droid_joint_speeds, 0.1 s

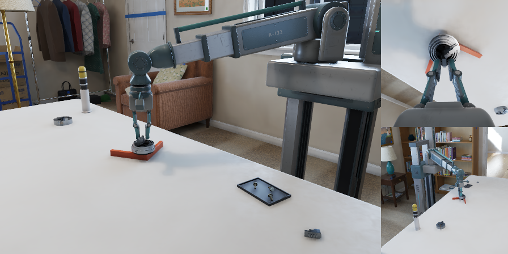R joints 32 79 73 73 0 -78 -87, 554 -315 71, 0 0 -100, 82 -58 0, 17. Torso joints 688. Base. Camera 1106 475 405, -66 -68 -31, -72 70 0

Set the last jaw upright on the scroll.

[0.03, 0.15, -0.010, -0.010, 0.00, -0.14, -0.03, 0.41, 0.000, 0.000, 0.000, 0.00]
